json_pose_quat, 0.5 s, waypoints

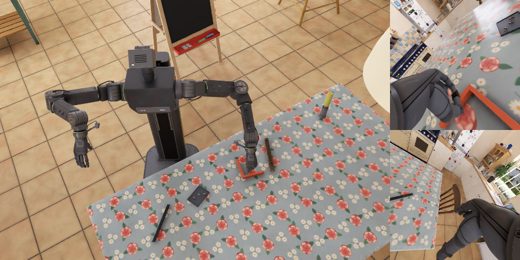R 505 -260 1196, 0 0 -100, 100 0 0, 81, tips 13 -10 103, 18 89 104, 3 89 105, -11 90 102, -24 88 86. L 371 534 819, 5 -1 -100, -100 -1 -5, 4, tips 15 -26 90, 16 -49 92, 6 -38 52, -8 -36 47, -18 -35 43. Base. Camera 1354 347 2513, -60 -6 -80, -1 100 -6
{"right": {"position": [0.505, -0.260, 1.196], "rotation": [0.001, -0.706, -0.708, 0.002], "gripper": 0.081, "thumb": [0.013, -0.010, 0.103], "index": [0.018, 0.089, 0.104], "middle": [0.003, 0.089, 0.105], "ring": [-0.011, 0.090, 0.102], "little": [-0.024, 0.088, 0.086]}, "left": {"position": [0.371, 0.534, 0.819], "rotation": [0.013, -0.710, 0.704, -0.019], "gripper": 0.004, "thumb": [0.015, -0.026, 0.090], "index": [0.016, -0.049, 0.092], "middle": [0.006, -0.038, 0.052], "ring": [-0.008, -0.036, 0.047], "little": [-0.018, -0.035, 0.043]}, "base": [0.000, 0.000, 0.000]}

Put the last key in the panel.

{"right": {"position": [0.504, -0.260, 1.196]}, "left": {"position": [0.343, 0.637, 0.803], "rotation": [0.016, -0.724, 0.690, -0.015], "gripper": 0.000, "thumb": [0.015, -0.031, 0.088], "index": [0.016, -0.044, 0.089], "ring": [-0.009, -0.035, 0.047], "little": [-0.017, -0.034, 0.043]}}
